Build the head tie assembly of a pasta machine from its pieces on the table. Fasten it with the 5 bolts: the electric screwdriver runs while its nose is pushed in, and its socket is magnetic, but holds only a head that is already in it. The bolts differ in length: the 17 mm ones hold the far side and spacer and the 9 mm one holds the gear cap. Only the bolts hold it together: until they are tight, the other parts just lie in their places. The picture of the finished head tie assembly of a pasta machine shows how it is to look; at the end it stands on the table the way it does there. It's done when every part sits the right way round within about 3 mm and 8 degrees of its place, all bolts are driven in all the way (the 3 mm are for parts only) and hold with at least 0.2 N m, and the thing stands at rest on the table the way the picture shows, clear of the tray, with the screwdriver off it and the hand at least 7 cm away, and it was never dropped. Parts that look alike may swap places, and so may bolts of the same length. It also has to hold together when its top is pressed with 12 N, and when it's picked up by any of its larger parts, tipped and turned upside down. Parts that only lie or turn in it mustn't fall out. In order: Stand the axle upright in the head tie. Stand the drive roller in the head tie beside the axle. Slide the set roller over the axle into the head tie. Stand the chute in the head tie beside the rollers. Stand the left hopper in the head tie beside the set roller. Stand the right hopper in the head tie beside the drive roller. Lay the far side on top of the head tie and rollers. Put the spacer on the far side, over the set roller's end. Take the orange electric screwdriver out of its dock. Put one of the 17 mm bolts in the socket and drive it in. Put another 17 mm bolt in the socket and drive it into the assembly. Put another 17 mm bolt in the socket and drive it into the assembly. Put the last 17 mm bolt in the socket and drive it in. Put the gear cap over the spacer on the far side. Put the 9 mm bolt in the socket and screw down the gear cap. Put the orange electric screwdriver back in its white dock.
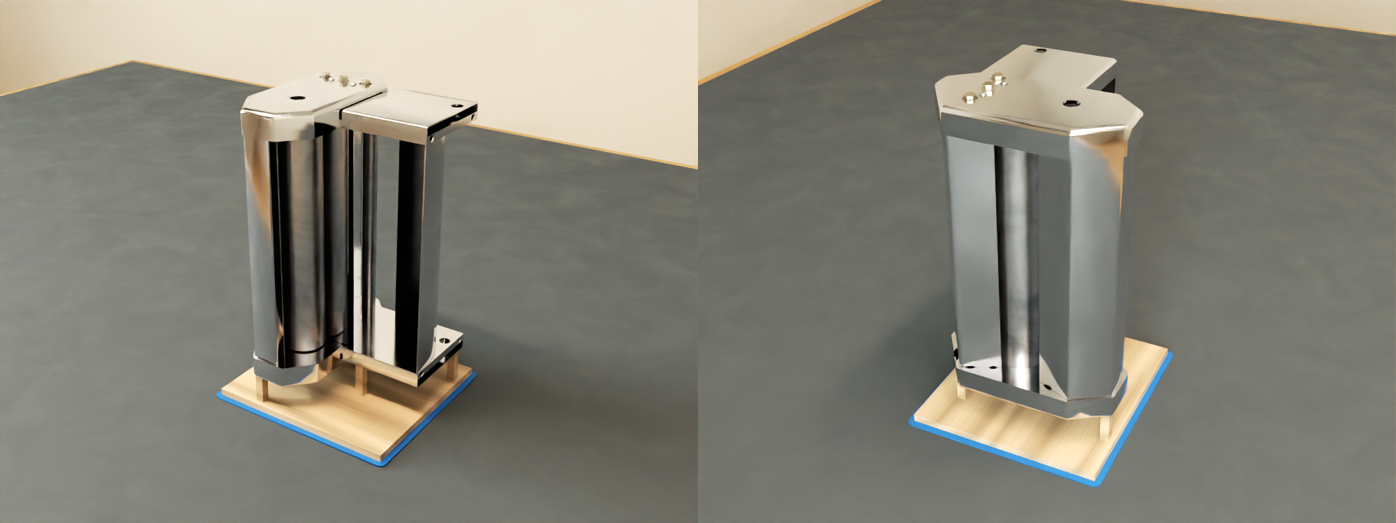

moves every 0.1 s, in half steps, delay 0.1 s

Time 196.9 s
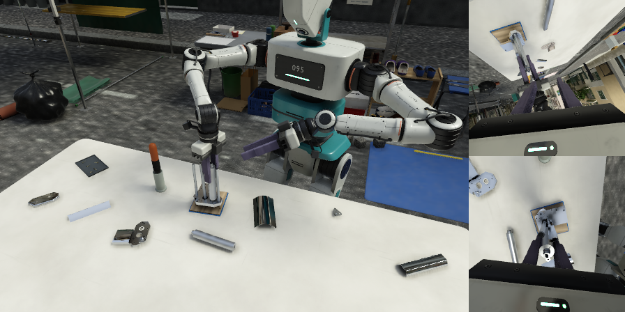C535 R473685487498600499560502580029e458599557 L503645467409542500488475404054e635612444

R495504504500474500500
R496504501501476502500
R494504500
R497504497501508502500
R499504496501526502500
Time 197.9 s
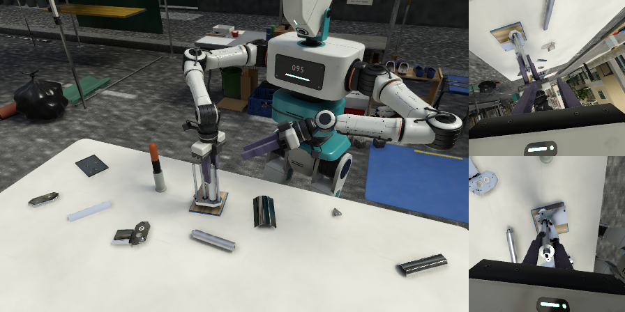C535 R473685486498600500556501583029e458600556 L503645467409542500488475404054e635612444

R500502506
R498502504502504499500
R496504501503512500500
R496502498501510502500
R499502498
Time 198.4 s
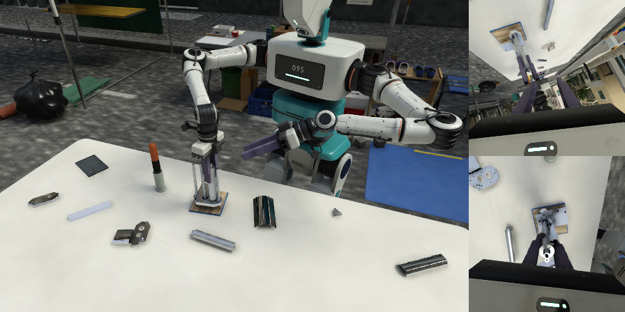C535 R473685487499600499554501584029e457600557 L503645467409542500488475404054e635612444

R499502498500502500500
hold
hold
hold
Re495544507
hold
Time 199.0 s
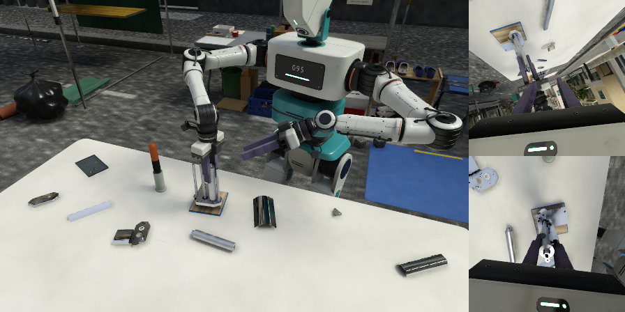C535 R473685487499600500555501584029e458600557 L503645467409542500488475404054e635612444

R502502499500492500500
R504502499498486501500
R503500500498490501500
R500500503499498498500
R497498503500516497500
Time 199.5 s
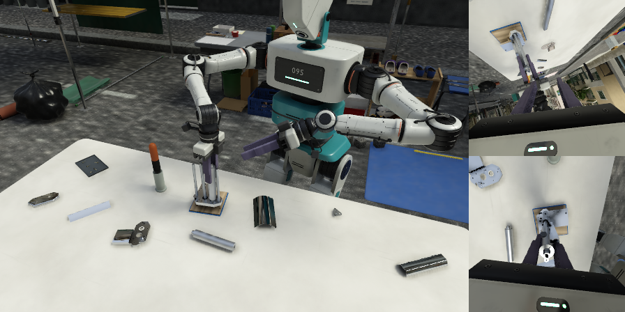C535 R473686487497600499549502587029e457605558 L503645467409542500488475404054e635613444

R496500501502528499500
R496500498502520499500
R495500497500504500500
R498498494501486502500
R500498494500474503500
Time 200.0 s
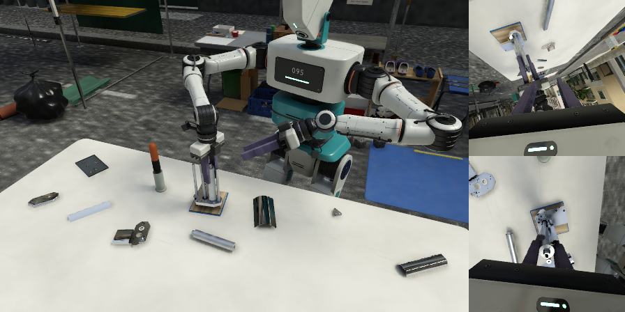C535 R473686487500600500560500580029e457606558 L503645467409542500488475404054e635613444

R503500495497480503500
R505500496497494500500
R507500499497514500500
R507500502497526500500
R504500505497520500500
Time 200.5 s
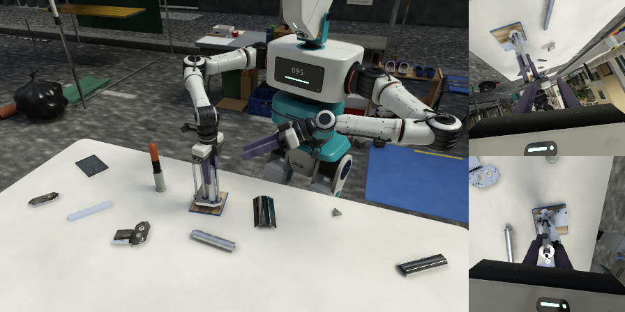C535 R473686486498600501554500584029e457606557 L503645467409542500488475404054e635613444

R500500506499506498500 L500500500
R497500505500486497500
R494500502502472499500
R494502500503480500500
R493504498
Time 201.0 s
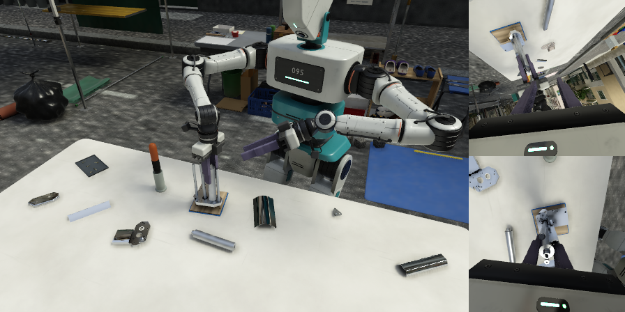C535 R473686487499600499551502586029e456606559 L503645467409542500488475404054e635613444

R496504495500508500500
R500504497500514503500
R502506499500510503500
hold
R500506500
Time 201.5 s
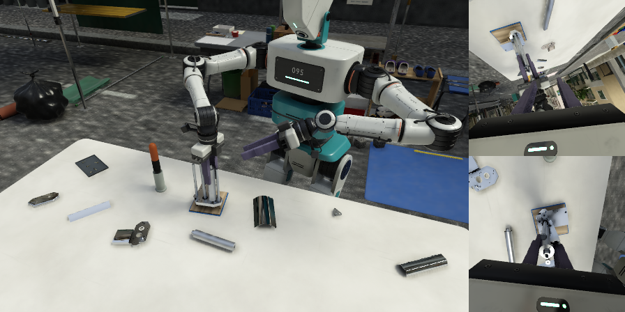C535 R473687487499600500554501584029e457607558 L503645467409542500488475404054e635613444

hold
hold
hold
Re498540507
hold
R498508501
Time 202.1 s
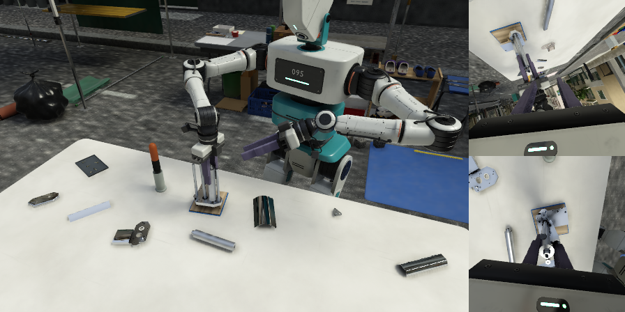C535 R473687487499600500555501584029e457610558 L503645467409542500488475404054e635613444

hold
hold
R500510500
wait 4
R500510500500500500515
R500510500500500500508
hold
hold
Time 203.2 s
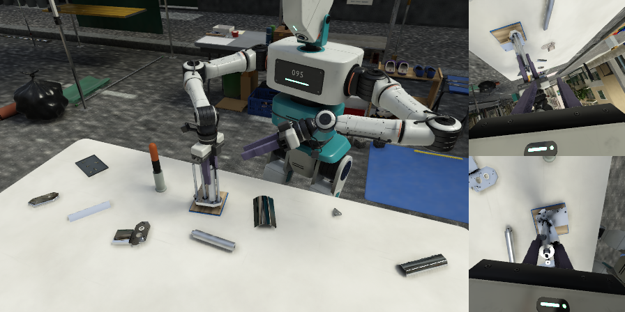C535 R473687487499600499555501584029e457611559 L503645467409542500488475404054e635614444

hold
hold
hold
hold
hold
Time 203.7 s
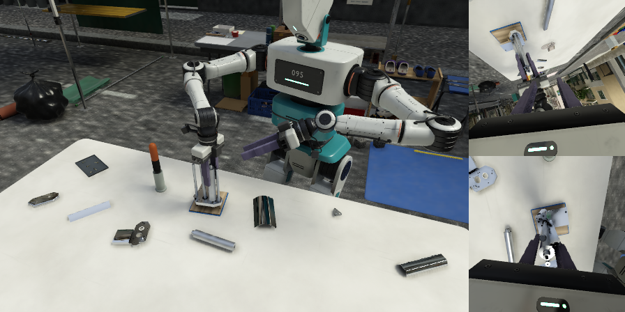C535 R473688487499600500555501584037e457612559 L503645467409542500488475404054e635614444

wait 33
R500494500 L499506496
R501476502 L495522485500502494500
R501456502 L491542474501504489500
R500438500 L487558461501504483500
R500430500 L484568451503506479500
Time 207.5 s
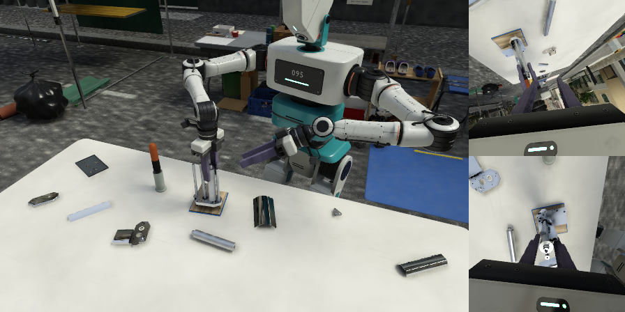C535 R473681487499600499555501584037e456609559 L502651462412547502485476404054e634613443

R500432500 L484572442503508476500
R501442502 L486574438503508473500
R503456500 L486574441503508473500
R502472499 L485574446502508472500
R500486500 L485574449502508469500
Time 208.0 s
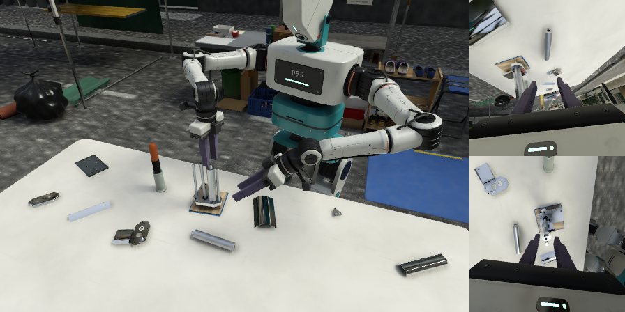C535 R473665487499600499555501584037e457602559 L497672446426566510473484405054e622610441

L483574453504508470500
L482580460504508470500
L480580467502508472500
L477570480500506476500
L477560491500504482500
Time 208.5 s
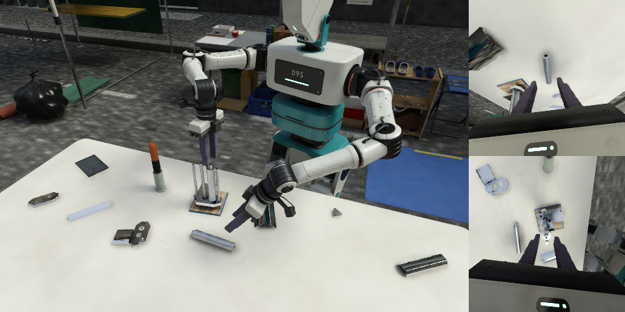C535 R473664487499600500555501584037e457601559 L492693436448583519462497407054e599618443

L479546500
L484532503
L493516501497498500500
hold
hold
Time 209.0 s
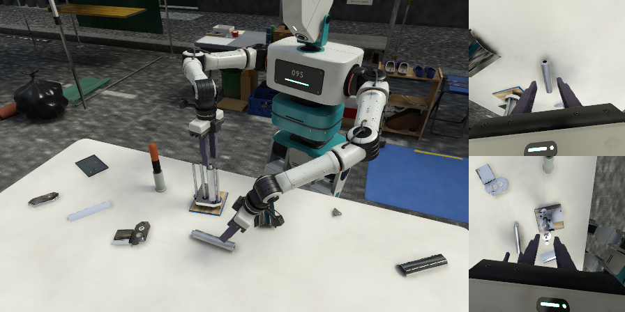C535 R473664487499600500555501584037e457601559 L488702436454587519461499408054e587624448

hold
hold
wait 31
L491520502500502500500
L481546506500504500500
L479554510
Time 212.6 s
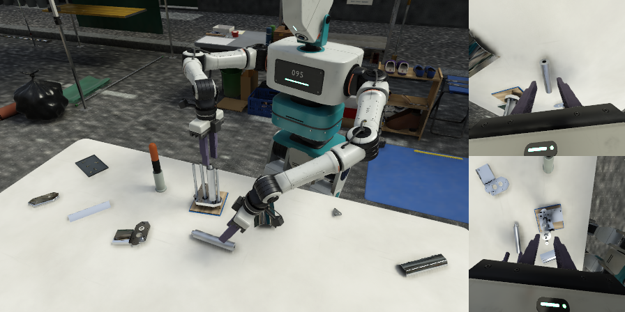C535 R473664487499600500555501584037e457601559 L488704436454587519461499408054e585625448

L482542507
L485532505
L487528506
L488524505
L490518504
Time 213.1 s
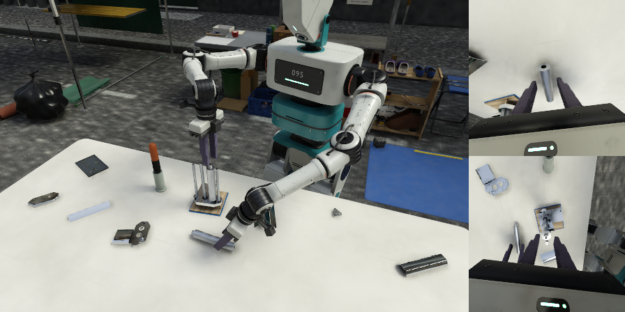C535 R473664487499600500555501584037e457601559 L483715438454587520460499408054e577632454

L493510504
L496508501
L497506500
hold
hold
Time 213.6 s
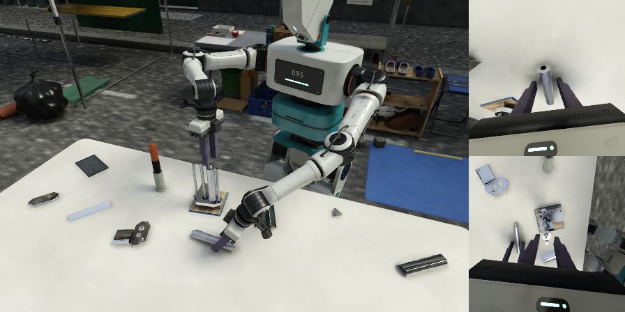C535 R473664487499600500555501584037e457601559 L481718439454587519460499408054e574634457

L500500500500500500460
L500500500500500500460
L500500500500500500460
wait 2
L500500500500500500463
hold
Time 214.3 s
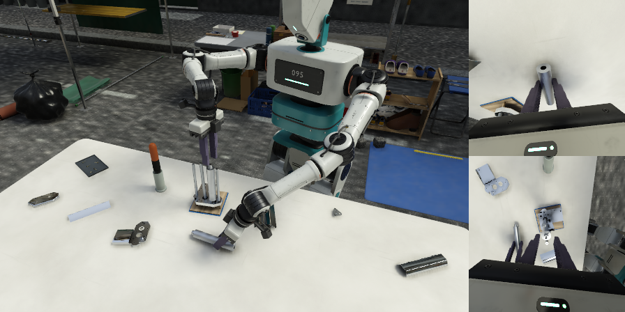C535 R473664487499600500555501584037e457601559 L481718439454587519460499408029e574634457

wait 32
R500498500 L502496499
R499484498 L500476497
R500466497 L500448497
R502452499 L506424498
R501448502 L519412497e540442463
R500452503 L540418494
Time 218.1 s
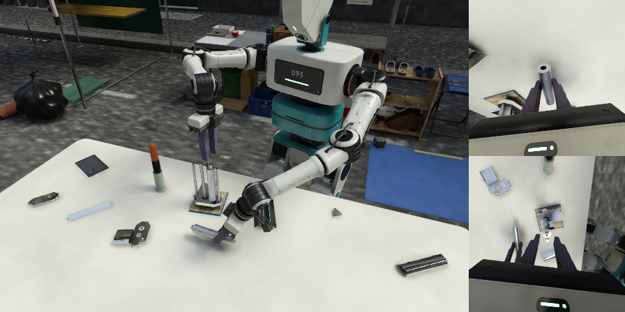C535 R473658486499600499555501584037e458598559 L482709438454587519460499408029e578628453

R500458500 L560434490
R500468500 L575452483
R499476498 L581462477
R500488500 L575472480
L561474482
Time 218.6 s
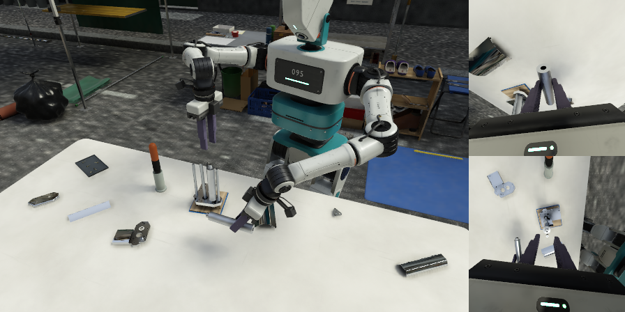C535 R473647486499600499555501584037e459592558 L498692434454587519460499408029e599616443

R500500500 L546476486
L532476491
L515484495
hold
L500500500
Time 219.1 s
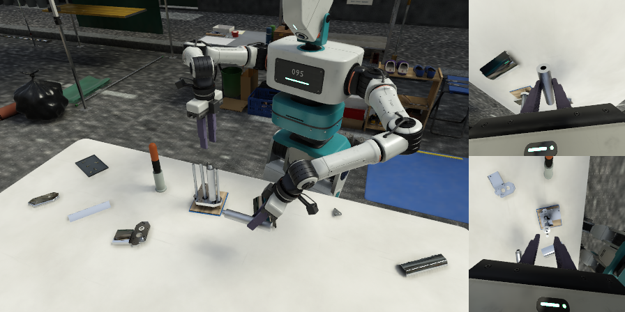C535 R473647487499600500555501584037e459592558 L510686431454587519460499408029e610613441

hold
hold
B496500500
B485500500
B470500500
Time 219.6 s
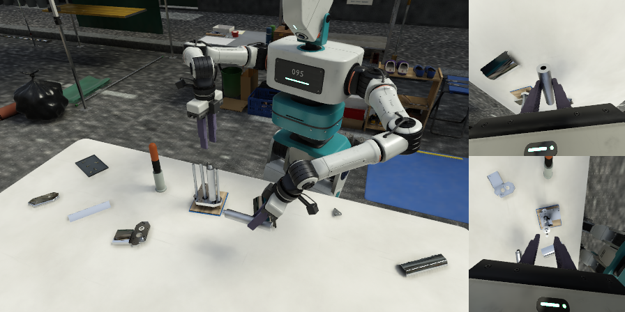C535 R474647487499600500555501584037e459592559 L510686432454587520460499408029e610613442

B460500500
B461500500
B471500500
hold
hold
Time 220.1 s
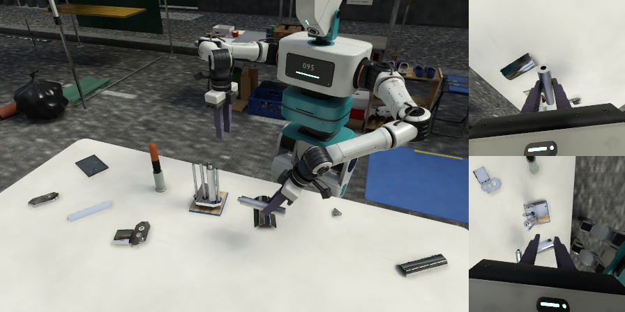C535 R486646502499600499555501584037e471592572 L523686446454587519460499408029e622613455

hold
hold
hold
hold
hold
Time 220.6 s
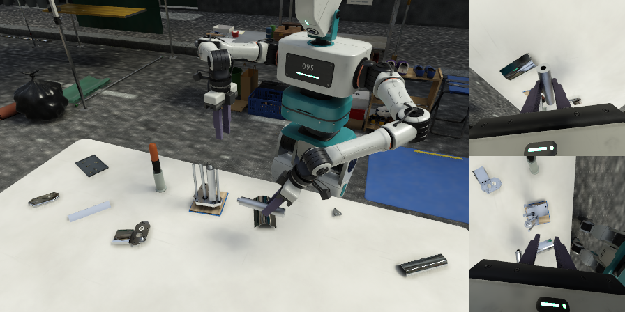C535 R485647501499600499555501584037e471592572 L522686445454587519460499408029e622613455

hold
hold
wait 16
R501500502500500500515 L501498502
R514492504493490498500 L501490520507506505500
R530482511485478497500 L503478543516512513500
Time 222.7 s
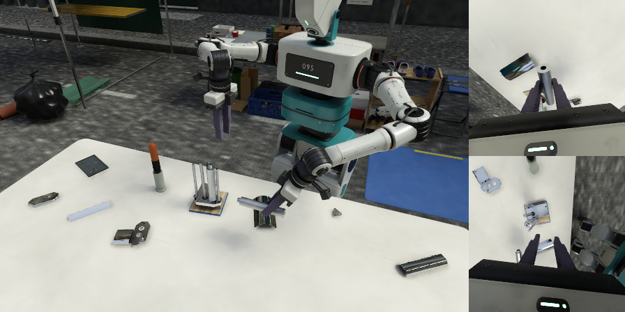C535 R485647501499600500555501584037e471592572 L522686445454587519460499408029e622613455

R537476518480474499500 L505474554520516517500
R537474521480472499500 L503474556521518519500
R534472518479470497500 L503476553524518519500
R533472517480470496500 L502476551524518519500
R534474518482470497500 L502476548524518519500
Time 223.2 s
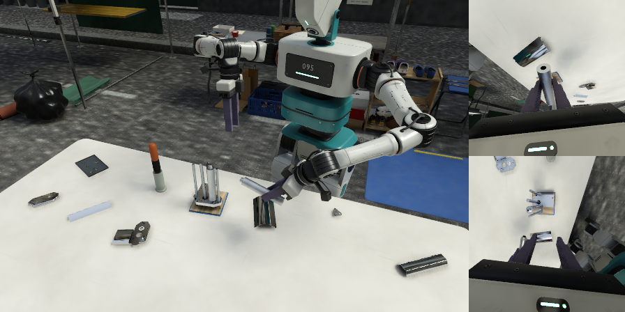C535 R494641505503598482533516593052e465592584 L523680459447574542446508416029e628619456

R534476515479470497500 L504478544524520519500
R533478514479472497500 L504478544524520519500
R532480515480472496500 L504478544524518519500
R532482512480470496500 L503478543524518519500
R532484509482470497500 L503478540524518519500
